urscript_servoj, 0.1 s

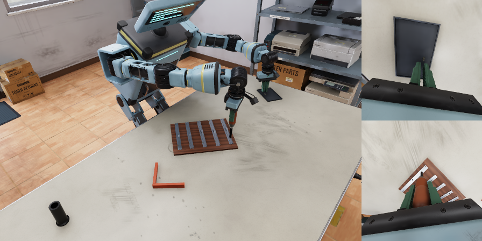R joints 126 3 -93 34 103 -95 17, 662 -84 167, -11 10 -99, 24 -96 -12, 31. L joints 93 58 -64 81 75 -90 160, 554 449 28, 0 0 -100, -63 -77 0, 8. Torso joints 354. Base. Camera 1162 -928 851, -57 58 -59, 74 67 -5
servoj([2.2052, 0.0475, -1.6308, 0.5945, 1.8051, -1.6584, 0.3037]) # right
rq_move(184) # right
servoj([1.6215, 1.0208, -1.1086, 1.4112, 1.3163, -1.5641, 2.7884]) # left
rq_move(237) # left
set_torso([0.354])
set_base([0.000, 0.000, 0.0000])

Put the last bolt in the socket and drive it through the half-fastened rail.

servoj([2.2067, 0.0529, -1.6299, 0.6044, 1.8058, -1.6588, 0.3083]) # right
rq_move(255) # right
servoj([1.6213, 1.0214, -1.1085, 1.4122, 1.3164, -1.5639, 2.7888]) # left
rq_move(235) # left
